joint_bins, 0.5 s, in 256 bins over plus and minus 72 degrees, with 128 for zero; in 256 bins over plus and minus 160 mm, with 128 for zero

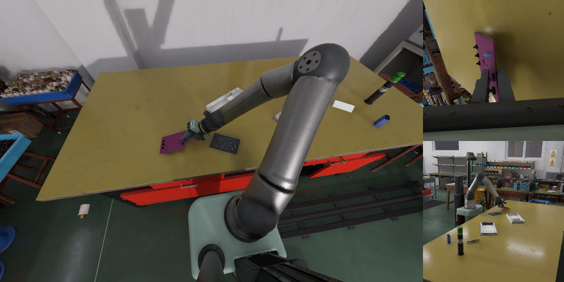R joints 39 40 52 132 61 24 -49, 428 208 54, 8 78 -62, -6 -61 -79, 12. Torso joints 405. Base. Camera 2 139 644, 55 -9 -83, -16 -99 0

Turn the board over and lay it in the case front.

127 117 131 127 128 134 139 27 128 128 128 128
